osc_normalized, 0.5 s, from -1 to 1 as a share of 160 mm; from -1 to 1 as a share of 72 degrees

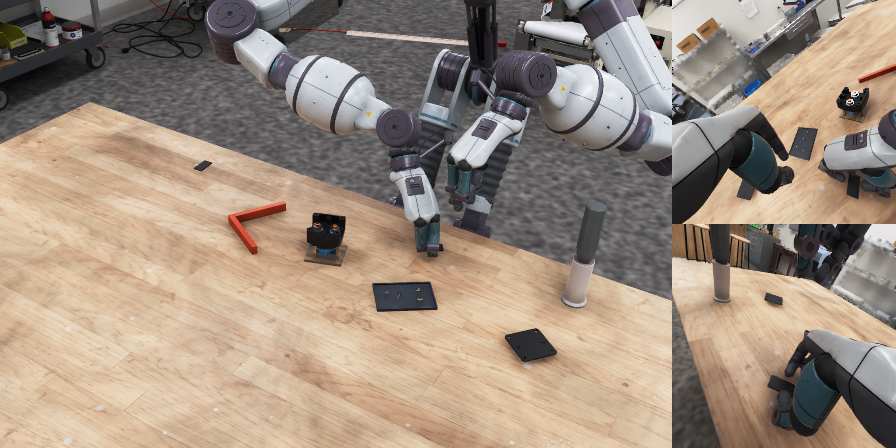R 542 174 763, -11 16 -98, 83 56 0, 14, tips 24 34 133, 26 83 135, 9 54 93. L 590 255 934, 0 0 -100, -98 17 0, 3, tips 22 -41 153, 24 -75 155, 9 -54 93. Base. Camera 1772 676 1699, -71 -42 -56, -52 85 3

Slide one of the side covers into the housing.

[-0.004, -0.004, -0.045, 0.000, 0.000, 0.000, 0.81, -0.003, 0.022, -0.011, -0.001, -0.030, -0.010, 0.000, 0.000, 0.000, 0.000, 0.000, 0.000, 0.000, 0.000, 0.000, 0.95, 0.000, 0.000, 0.000, 0.000, 0.000, 0.000, 0.000, 0.000, 0.000, 0.000, 0.000, 0.000]
